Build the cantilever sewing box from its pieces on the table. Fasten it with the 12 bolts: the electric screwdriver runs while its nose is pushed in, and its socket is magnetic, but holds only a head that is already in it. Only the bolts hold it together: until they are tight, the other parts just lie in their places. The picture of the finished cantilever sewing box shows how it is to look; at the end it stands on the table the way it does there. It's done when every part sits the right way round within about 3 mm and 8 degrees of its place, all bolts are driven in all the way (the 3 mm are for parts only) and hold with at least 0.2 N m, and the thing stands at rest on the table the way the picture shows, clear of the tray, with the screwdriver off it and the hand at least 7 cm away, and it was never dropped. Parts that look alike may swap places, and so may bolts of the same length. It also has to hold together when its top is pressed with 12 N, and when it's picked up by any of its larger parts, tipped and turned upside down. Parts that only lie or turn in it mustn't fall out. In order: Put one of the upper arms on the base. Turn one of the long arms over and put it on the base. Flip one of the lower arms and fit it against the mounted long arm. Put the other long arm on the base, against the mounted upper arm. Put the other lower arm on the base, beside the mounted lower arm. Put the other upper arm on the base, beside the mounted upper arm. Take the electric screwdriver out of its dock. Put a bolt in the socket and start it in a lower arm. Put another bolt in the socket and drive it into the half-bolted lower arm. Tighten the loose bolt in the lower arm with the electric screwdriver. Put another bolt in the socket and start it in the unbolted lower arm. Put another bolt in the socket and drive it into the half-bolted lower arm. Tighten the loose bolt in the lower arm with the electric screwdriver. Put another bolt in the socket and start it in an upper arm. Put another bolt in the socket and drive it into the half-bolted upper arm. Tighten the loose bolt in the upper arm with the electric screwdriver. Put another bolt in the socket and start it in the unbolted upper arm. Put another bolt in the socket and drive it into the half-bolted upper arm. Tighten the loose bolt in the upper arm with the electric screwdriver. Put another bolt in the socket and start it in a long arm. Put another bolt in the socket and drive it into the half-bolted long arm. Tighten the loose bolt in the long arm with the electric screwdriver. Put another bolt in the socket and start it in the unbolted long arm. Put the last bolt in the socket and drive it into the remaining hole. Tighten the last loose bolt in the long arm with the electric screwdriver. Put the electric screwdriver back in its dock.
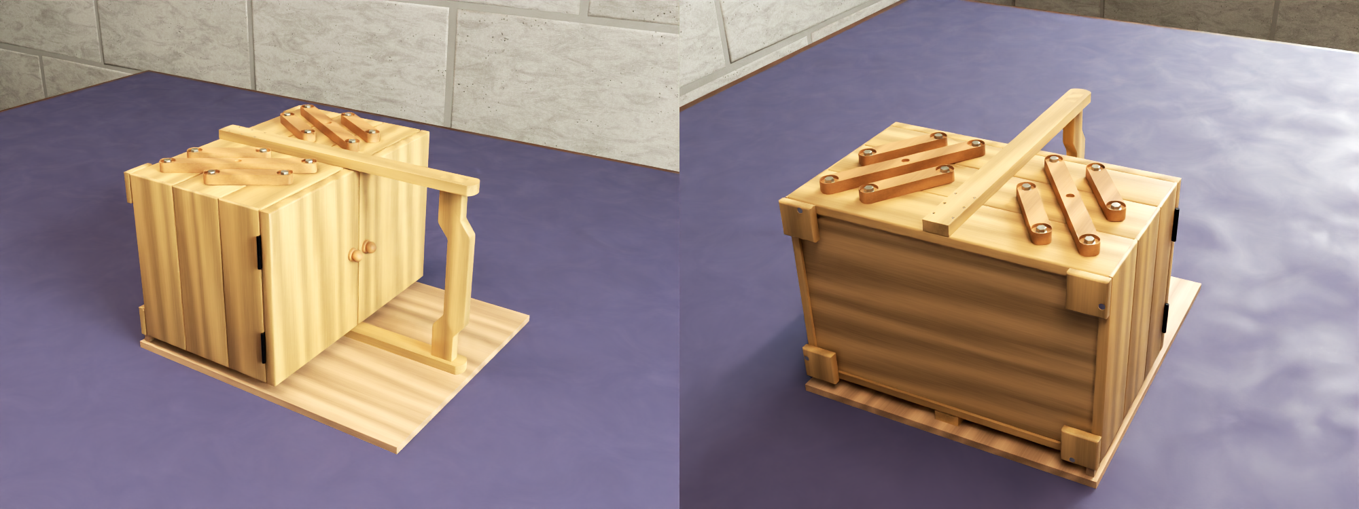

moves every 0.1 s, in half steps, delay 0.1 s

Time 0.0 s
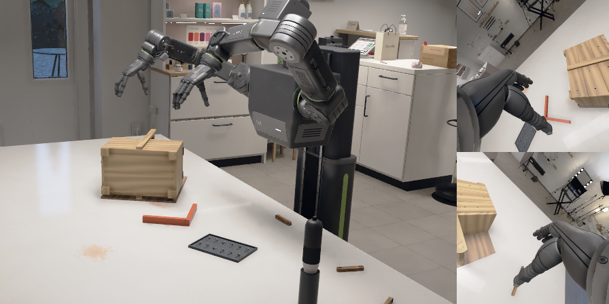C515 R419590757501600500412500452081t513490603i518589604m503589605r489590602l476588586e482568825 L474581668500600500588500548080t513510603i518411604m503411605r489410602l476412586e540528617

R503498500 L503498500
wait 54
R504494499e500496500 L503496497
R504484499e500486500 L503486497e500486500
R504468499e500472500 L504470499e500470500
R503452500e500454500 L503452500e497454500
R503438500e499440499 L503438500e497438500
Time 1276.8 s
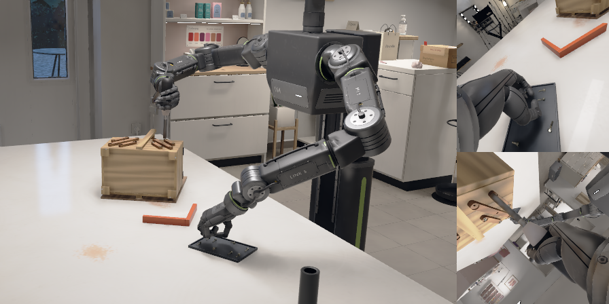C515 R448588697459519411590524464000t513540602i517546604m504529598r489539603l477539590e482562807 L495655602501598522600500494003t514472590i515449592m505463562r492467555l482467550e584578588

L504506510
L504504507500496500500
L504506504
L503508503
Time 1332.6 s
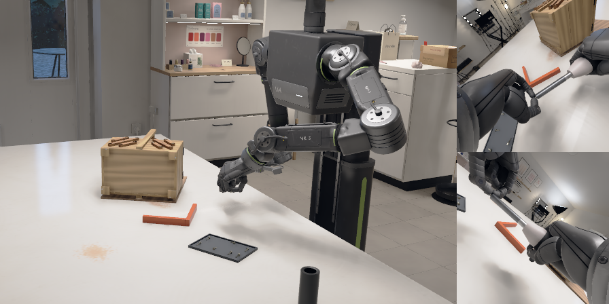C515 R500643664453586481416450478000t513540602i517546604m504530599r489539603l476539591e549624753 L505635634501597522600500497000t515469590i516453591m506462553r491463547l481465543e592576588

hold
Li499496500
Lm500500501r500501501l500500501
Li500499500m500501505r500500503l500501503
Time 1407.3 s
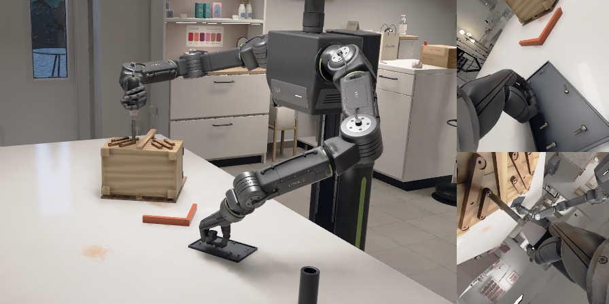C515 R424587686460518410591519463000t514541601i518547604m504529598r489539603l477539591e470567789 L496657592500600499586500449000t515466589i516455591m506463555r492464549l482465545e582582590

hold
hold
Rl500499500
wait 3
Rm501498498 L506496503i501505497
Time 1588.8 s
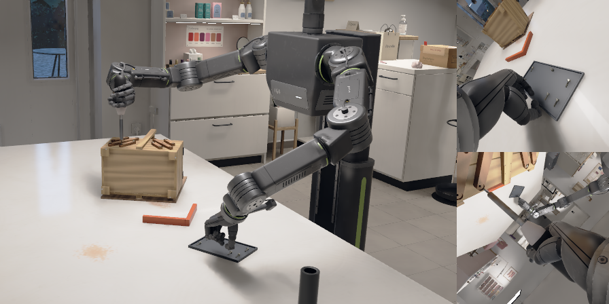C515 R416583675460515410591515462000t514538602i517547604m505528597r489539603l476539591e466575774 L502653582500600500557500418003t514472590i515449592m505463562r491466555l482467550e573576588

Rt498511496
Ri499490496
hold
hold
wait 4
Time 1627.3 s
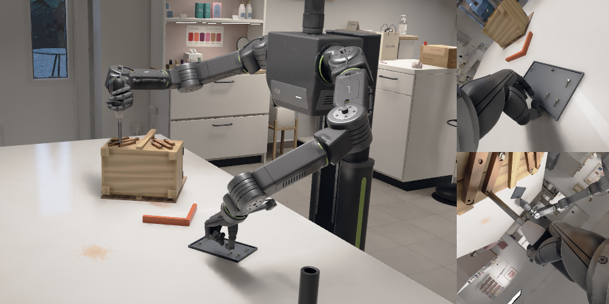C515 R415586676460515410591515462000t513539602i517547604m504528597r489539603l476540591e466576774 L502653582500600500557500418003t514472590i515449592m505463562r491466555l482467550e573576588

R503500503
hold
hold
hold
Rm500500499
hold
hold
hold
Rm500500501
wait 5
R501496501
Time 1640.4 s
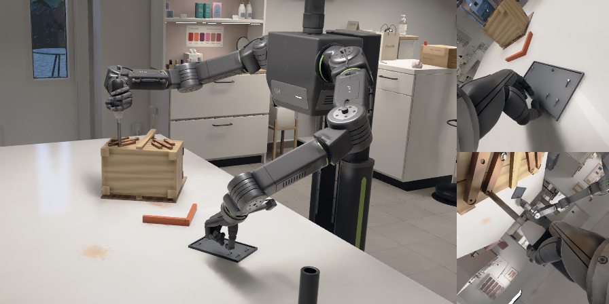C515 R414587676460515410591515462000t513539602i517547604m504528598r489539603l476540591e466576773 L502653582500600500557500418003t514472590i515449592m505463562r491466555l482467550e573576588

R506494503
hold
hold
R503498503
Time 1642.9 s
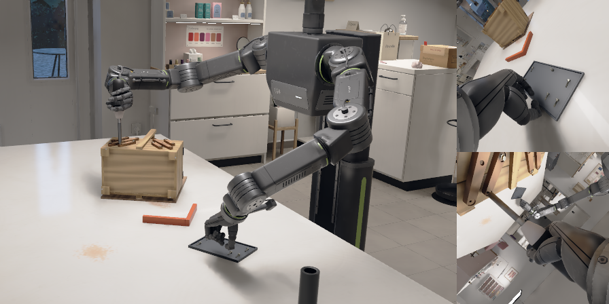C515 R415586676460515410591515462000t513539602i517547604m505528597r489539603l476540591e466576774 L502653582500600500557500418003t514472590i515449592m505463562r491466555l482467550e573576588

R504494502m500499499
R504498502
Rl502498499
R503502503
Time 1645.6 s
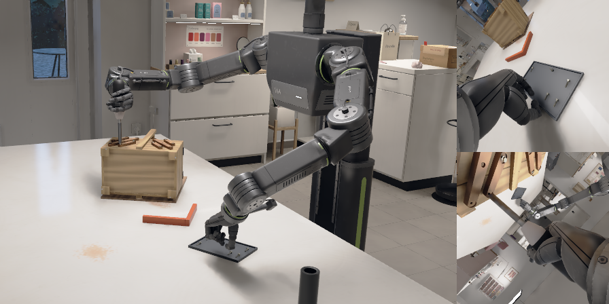C515 R415587676460516410591515462000t513540601i517547604m505528597r489539603l476540591e466577773 L502653582500600500557500418003t514472590i515449592m505463562r491466555l482467550e573576588

Ri500486494
hold
R501504501t500517492
hold
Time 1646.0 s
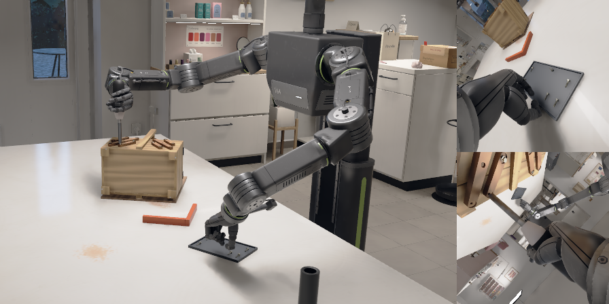C515 R415587676460516410591515462000t513540601i517547604m505528597r489539603l476540591e466577773 L502653582500600500557500418003t514472590i515449592m505463562r491466555l482467550e573576588

hold
hold
hold
hold
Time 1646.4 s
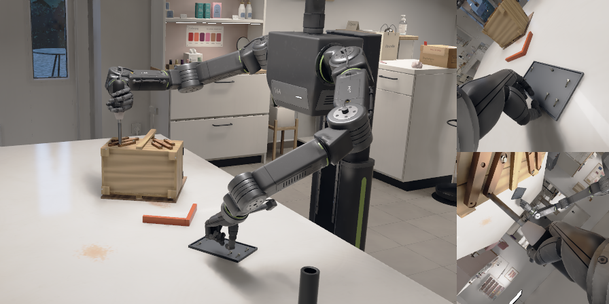C515 R415587676460516410591515462000t513540601i517547604m505528597r489539603l476540591e466577773 L502653582500600500557500418003t514472590i515449592m505463562r491466555l482467550e573576588

R503506503
Rm500498499
hold
hold
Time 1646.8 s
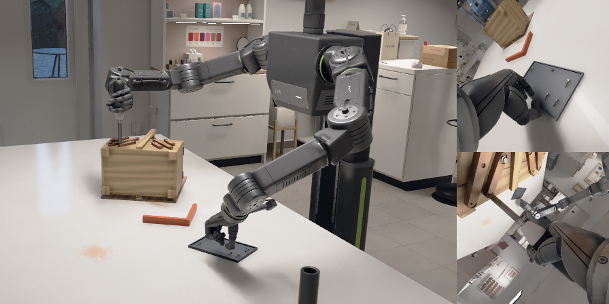C515 R415588676460516410591515462000t513540601i517547604m505528597r489539603l476540591e466577774 L502653582500600500557500418003t514472590i515449592m505463562r491466555l482467550e573576588

hold
Rl502498500
hold
Rl502498499
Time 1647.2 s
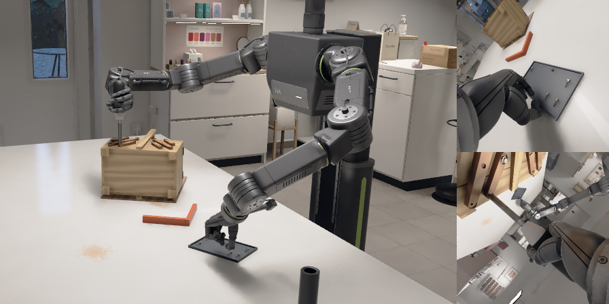C515 R415588676460516410591515462000t513540601i517547604m505528597r489539603l476540591e466577774 L502653582500600500557500418003t514472590i515449592m505463562r491466555l482467550e573576588

hold
hold
R501504501
hold
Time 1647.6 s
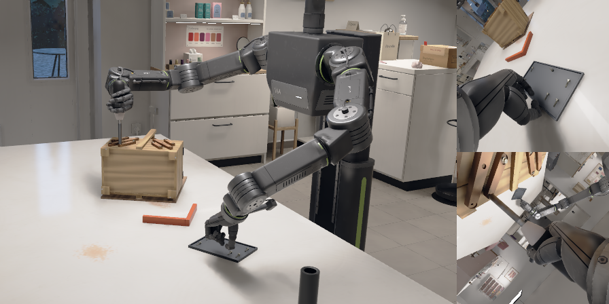C515 R415588676460516410591515462000t513540601i517547604m505528597r489539603l476539591e466577774 L502653582500600500557500418003t514472590i515449592m505463562r491466555l482467550e573576588

hold
hold
hold
R501504501
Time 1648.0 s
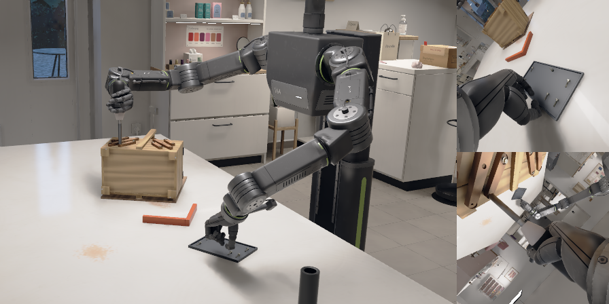C515 R415588676460516410591515462000t513540601i517547604m505528597r489539603l476539591e466577773 L502653582500600500557500418003t514472590i515449592m505463562r491466555l482467550e573576588

hold
hold
hold
hold
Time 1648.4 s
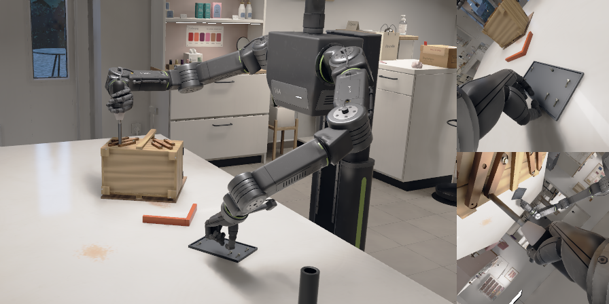C515 R415588676460516410591515462000t513540601i517547604m505528597r489539603l476539591e466577773 L502653582500600500557500418003t514472590i515449592m505463562r491466555l482467550e573576588

Rt500516492
R503504503m501498498
Rt500516493
Rm501497498
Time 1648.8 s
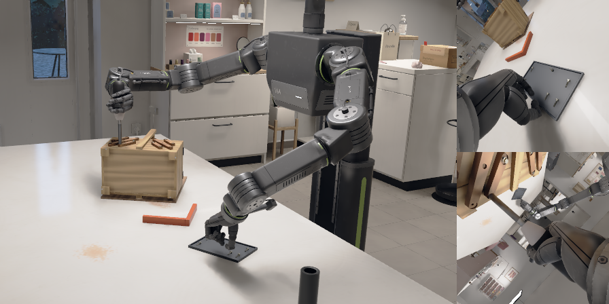C515 R415588676460516410591515462000t513540601i517546604m505527597r489539603l476539591e466577774 L502653582500600500557500418003t514472590i515449592m505463562r491466555l482467550e573576588

R500506503m500497498
hold
hold
R501504501t500517492m500498498
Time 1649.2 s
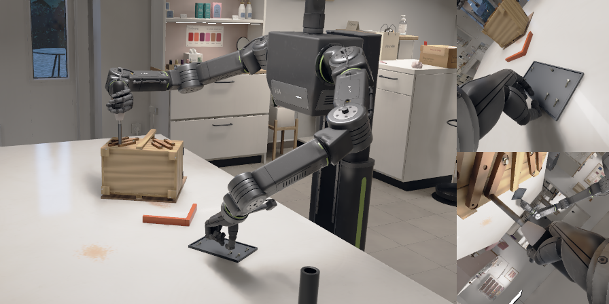C515 R415588676460516410591515462000t513539602i517546604m505527596r489539603l476539591e466577773 L502653582500600500557500418003t514472590i515449592m505463562r491466555l482467550e573576588

hold
hold
hold
Rm500498499
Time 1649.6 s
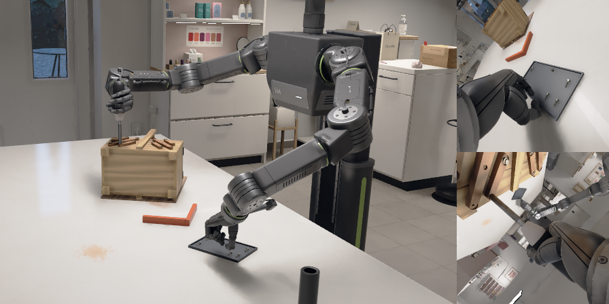C515 R415588676460516410591515462000t513540601i517546604m505527596r489539603l476539591e466577773 L502653582500600500557500418003t514472590i515449592m505463562r491466555l482467550e573576588

hold
hold
Rt500516493
R503506503
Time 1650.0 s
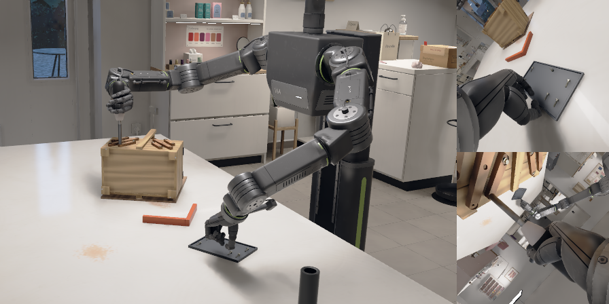C515 R415588676460516410591515462000t513540601i517546604m505527597r489539603l476539591e466577773 L502653582500600500557500418003t514472590i515449592m505463562r491466555l482467550e573576588

hold
hold
hold
hold
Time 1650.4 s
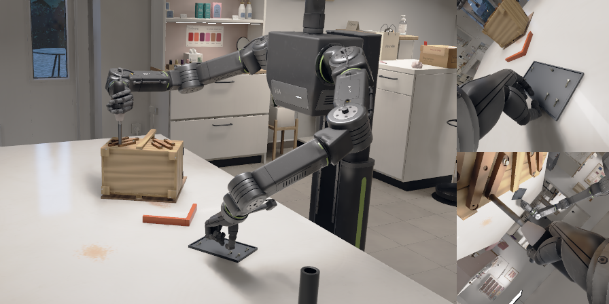C515 R415589676460516410591515462000t513539602i517546604m505527597r489539603l476539591e466577774 L502653582500600500557500418003t514472590i515449592m505463562r491466555l482467550e573576588

hold
R500504503
hold
hold
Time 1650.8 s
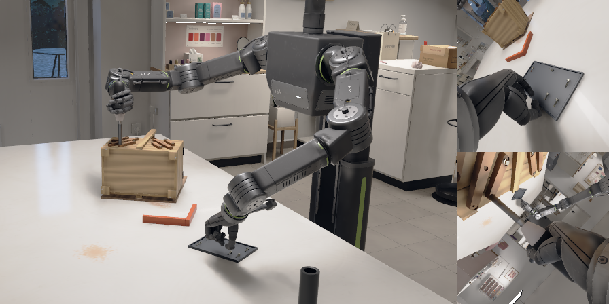C515 R415589676460516410591515463000t513539602i517546604m505527597r489539603l476539591e466577773 L502653582500600500557500418003t514472590i515449592m505463562r491466555l482467550e573576588

R500502503
R500498503
R501496501
hold
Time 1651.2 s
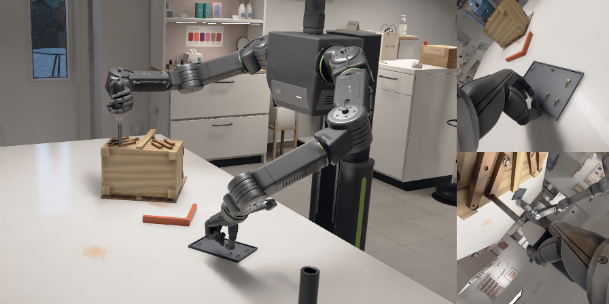C515 R415588676460516410591515462000t513539602i517546604m505527597r489539603l477539591e466577773 L502653582500600500557500418003t514472590i515449592m505463562r491466555l482467550e573576588

hold
Rl501499500
Ri499486494
hold
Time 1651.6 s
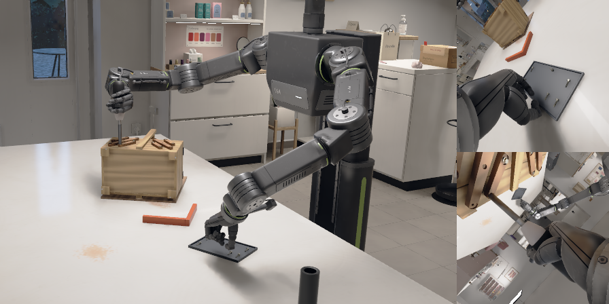C515 R415588676460516410591515462000t513539602i517546604m505527597r489539603l476539591e466577774 L502653582500600500557500418003t514472590i515449592m505463562r491466555l482467550e573576588

Ri500487494
Rt501517492i502490496l501499500
R501498501t500515494i503491497m501499499
R503494500t500514494
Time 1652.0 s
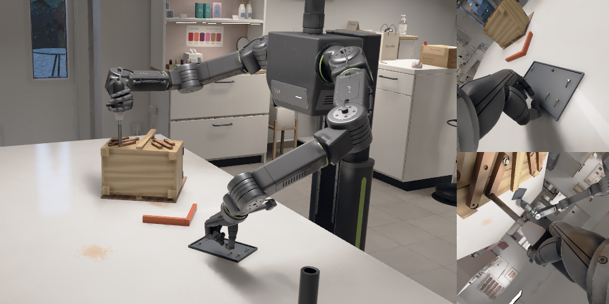C515 R415588676460516410591516462000t513539602i515547604m505527597r489539603l476540591e466577774 L502653582500600500557500418003t514472590i515449592m505463562r491466555l482467550e573576588

R501492501t500512495i501490496m500499499
R503490500i500489496
R503488503t499511496
R504488502m501500500
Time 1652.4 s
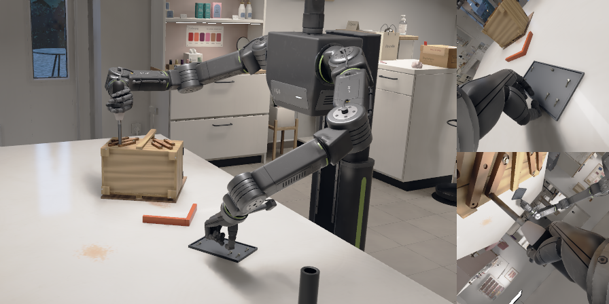C515 R415588676460515410591515462000t514539602i517547604m505527597r489539603l476540592e466577774 L502653582500600500557500418003t514472590i515449592m505463562r491466555l482467550e573576588

Rm500500501
Ri500490496
Rm500499499l502498499
hold
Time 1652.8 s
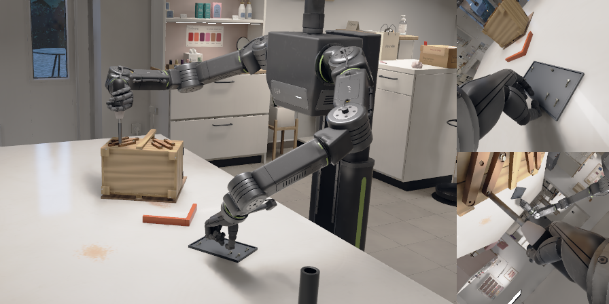C515 R415587676460515410591515462000t514539602i517547604m505527597r489539603l476539591e466577774 L502653582500600500557500418003t514472590i515449592m505463562r491466555l482467550e573576588

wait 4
R501496501t498511496
R503492503
R504486504
R508480506m500500501
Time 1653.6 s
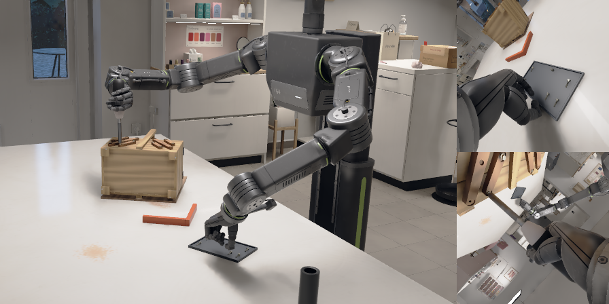C515 R415586676460515410591515462000t514538602i517547604m505527597r489539603l477539591e466576774 L502653582500600500557500418003t514472590i515449592m505463562r491466555l482467550e573576588

R518480516503500500500i499491497
R529482531504500502500
R540490542506500503500m500500499
R545496548
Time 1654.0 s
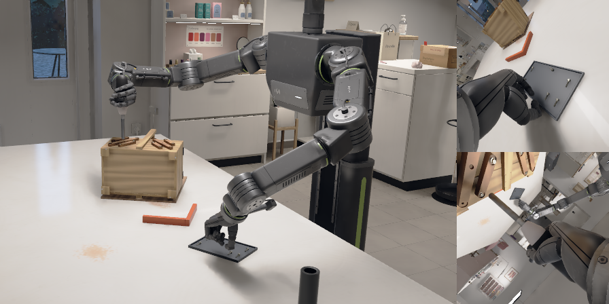C515 R419584680460516410591517462000t514538602i516547604m505528597r489539603l477539591e467575780 L502653582500600500557500418003t514472590i515449592m505463562r491466555l482467550e573576588

R540502542504500502500
R530504532i501491497
R518504519503498500500
R511502509
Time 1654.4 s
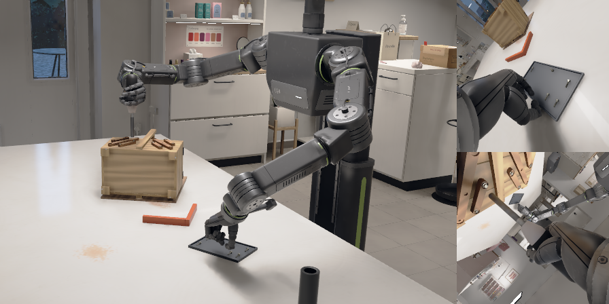C515 R424584686459517410591518462000t514539602i517547604m505528597r489539603l477539591e471574787 L502653582500600500557500418003t514472590i515449592m505463562r491466555l482467550e573576588

hold
hold
Ri499490497
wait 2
Ri501491496
hold
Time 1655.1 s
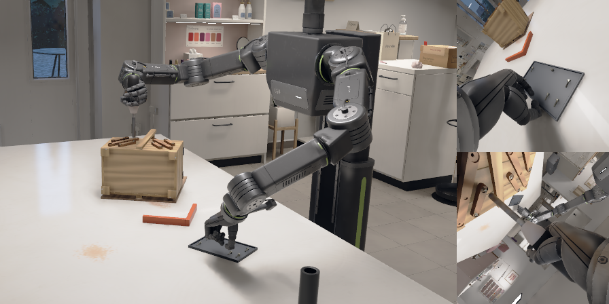C515 R424585686460518410591518463000t514539602i517547604m505528597r489539603l477539591e471574787 L502653582500600500557500418003t514472590i515449592m505463562r491466555l482467550e573576588

hold
Ri500490497
hold
hold
hold
Ri499490496
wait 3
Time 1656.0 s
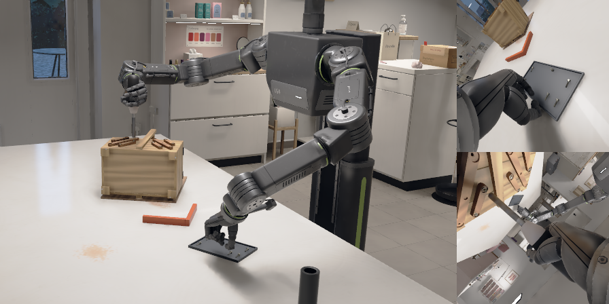C515 R424585686460518410591518463000t514539602i518547604m505528597r489539603l477539591e471574787 L502653582500600500557500418003t514472590i515449592m505463562r491466555l482467550e573576588

Ri500491497
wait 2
R503498503
R503502503
R501506504
R501508504m500500501
R501506501
R503506500
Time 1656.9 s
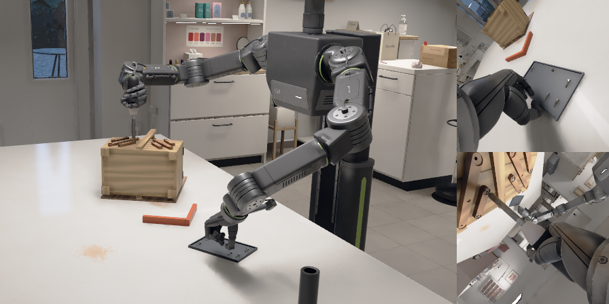C515 R424586686460517410591518463000t514539602i518547604m505528598r489539603l477539591e471574788 L502653582500600500557500418003t514472590i515449592m505463562r491466555l482467550e573576588

R503506500
R504506502m500500499
R503504503
R504504502
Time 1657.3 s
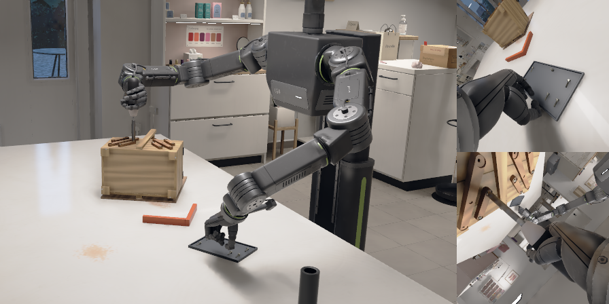C515 R424587686460518410591518463000t514539602i518547604m505528597r489539603l477539591e471575787 L502653582500600500557500418003t514472590i515449592m505463562r491466555l482467550e573576588

R501506501
Rm500500501
R501504501
Rl502499499
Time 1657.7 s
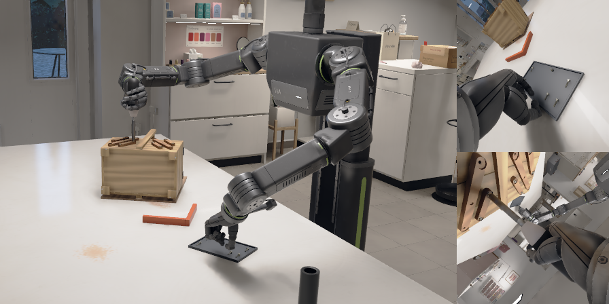C515 R424587686460518410591518463000t514539602i518547604m505528597r489539603l476539591e471575787 L502653582500600500557500418003t514472590i515449592m505463562r491466555l482467550e573576588

hold
hold
Rt498512495i499489496m500499499
Rt499518491i499486494m500498497
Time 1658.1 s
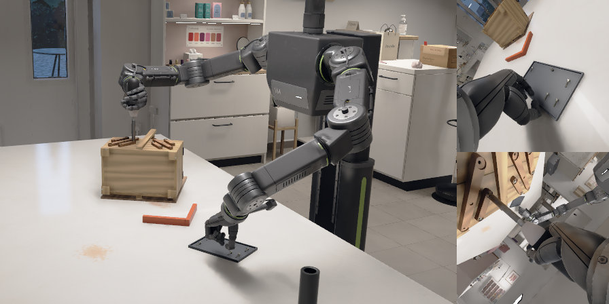C515 R424587686460518410591518463000t513539602i517547604m505528598r489539603l477539591e471575787 L502653582500600500557500418003t514472590i515449592m505463562r491466555l482467550e573576588

R501504501t499519491
R501506501m500498499
R504510502t500517492l501499500
Ri501487495l500499500
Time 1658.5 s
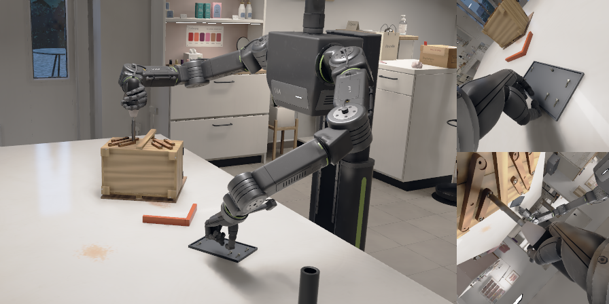C515 R424588686460518410591518463000t513540601i516547604m505528597r489539603l477539591e471575787 L502653582500600500557500418003t514472590i515449592m505463562r491466555l482467550e573576588

hold
R501506501
R501506501i498486494l502498499
hold
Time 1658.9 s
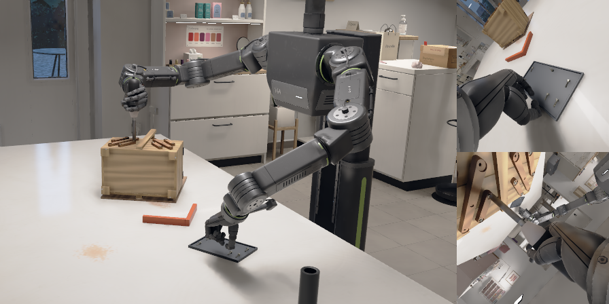C515 R424588686460518410591518463000t513540601i518547604m505528597r489539603l476540591e471575787 L502653582500600500557500418003t514472590i515449592m505463562r491466555l482467550e573576588

hold
R501504501i502488495
Ri502488496l501499500
R503504500m500498498
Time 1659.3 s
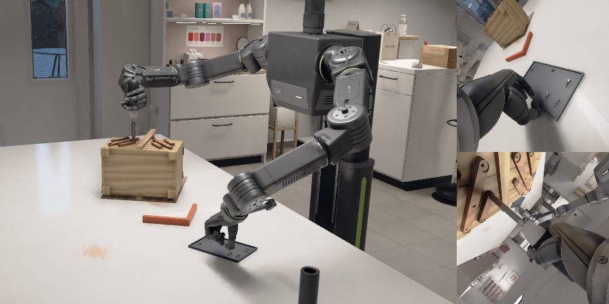C515 R424588686460518410591518463000t513540601i517547604m505528597r489539603l476539591e471575787 L502653582500600500557500418003t514472590i515449592m505463562r491466555l482467550e573576588

Ri500486494
Ri501486494
hold
Rl502498499
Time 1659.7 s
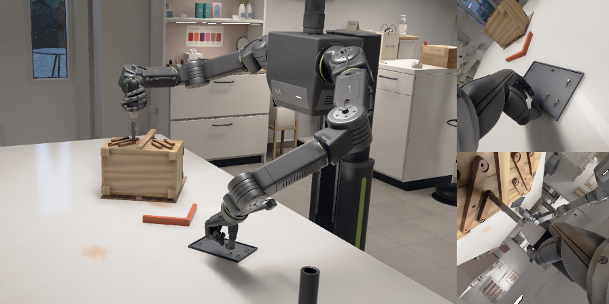C515 R424589686460518410591518463000t513540601i518547604m505527597r489539603l476540591e471575787 L502653582500600500557500418003t514472590i515449592m505463562r491466555l482467550e573576588

R501504501i499486494
hold
hold
Ri500487495
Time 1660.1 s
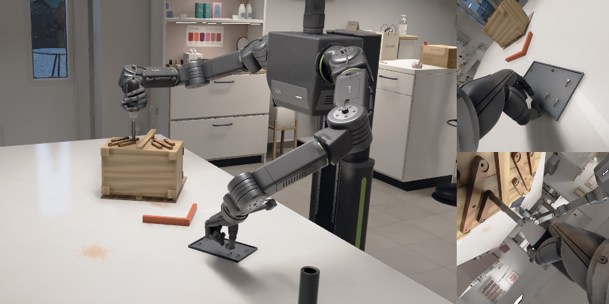C515 R424589686460518410591518463000t513540601i517546604m505527597r489539603l476539591e471575787 L502653582500600500557500418003t514472590i515449592m505463562r491466555l482467550e573576588

R501504501
Ri499486494
Rt500516493
hold
